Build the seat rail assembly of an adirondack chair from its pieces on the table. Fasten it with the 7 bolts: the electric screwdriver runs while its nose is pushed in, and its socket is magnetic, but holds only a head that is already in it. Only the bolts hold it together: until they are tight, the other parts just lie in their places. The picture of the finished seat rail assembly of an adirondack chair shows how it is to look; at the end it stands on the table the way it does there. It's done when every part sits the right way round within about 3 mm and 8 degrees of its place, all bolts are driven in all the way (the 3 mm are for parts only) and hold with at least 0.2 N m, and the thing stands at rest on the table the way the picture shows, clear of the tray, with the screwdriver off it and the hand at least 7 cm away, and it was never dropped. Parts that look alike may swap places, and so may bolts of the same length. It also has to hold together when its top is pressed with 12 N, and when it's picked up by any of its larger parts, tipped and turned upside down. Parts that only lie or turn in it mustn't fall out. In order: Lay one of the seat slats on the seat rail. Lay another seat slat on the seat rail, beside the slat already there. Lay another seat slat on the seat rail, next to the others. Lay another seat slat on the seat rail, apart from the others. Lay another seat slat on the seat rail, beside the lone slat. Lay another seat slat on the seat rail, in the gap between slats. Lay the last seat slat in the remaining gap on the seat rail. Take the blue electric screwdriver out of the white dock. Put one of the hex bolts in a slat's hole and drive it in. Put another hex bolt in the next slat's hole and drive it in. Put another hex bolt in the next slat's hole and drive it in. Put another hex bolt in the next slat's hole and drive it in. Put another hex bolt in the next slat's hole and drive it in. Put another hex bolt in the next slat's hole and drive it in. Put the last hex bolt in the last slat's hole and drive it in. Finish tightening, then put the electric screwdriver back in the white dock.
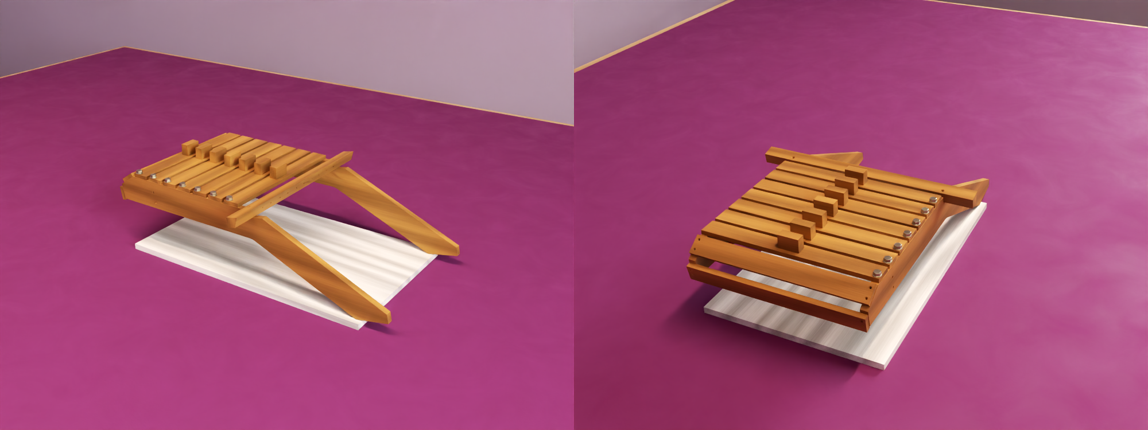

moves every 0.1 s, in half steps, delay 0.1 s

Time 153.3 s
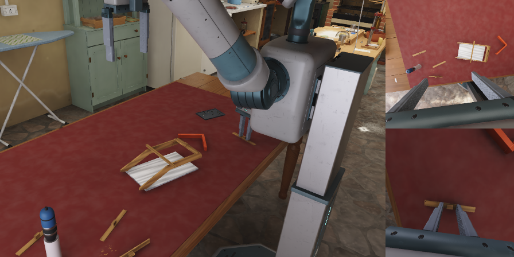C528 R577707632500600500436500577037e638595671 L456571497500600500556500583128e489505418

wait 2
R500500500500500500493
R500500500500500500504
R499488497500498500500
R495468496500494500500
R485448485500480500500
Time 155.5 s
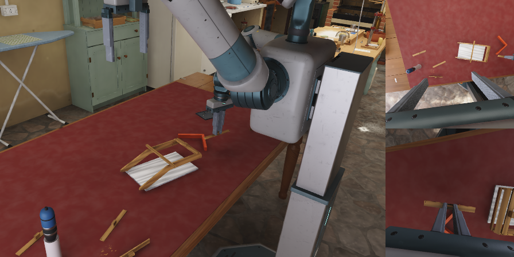C528 R537686599500600500425500434017e577587668 L456571497500600500556500583128e489505418

R430478440499412502500
R430476440499412502500
R430478440500414500500
R432482441500414500500
R430484440500414500500e415468438
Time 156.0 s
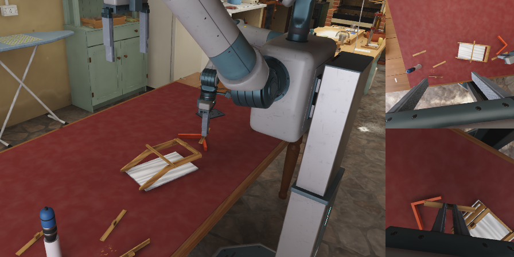C528 R522682587500600500478500403017e556580658 L456571496500600500556500583128e489504418

R429484438499414502500
R429486438499416502500
R432490441499420502500
R437496448499426502500
R443504454499434502500
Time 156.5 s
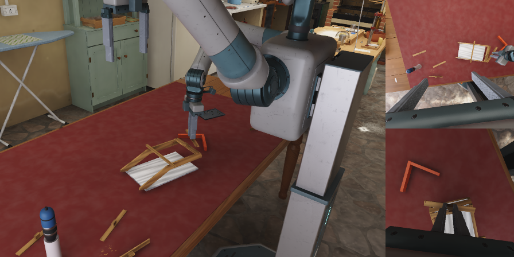C528 R507679574500600500536500407017e539575645 L456571496500600500556500583128e488503418

R456516464499446502500
R469528476499462502500
R484530487500476500500
R493520495
hold
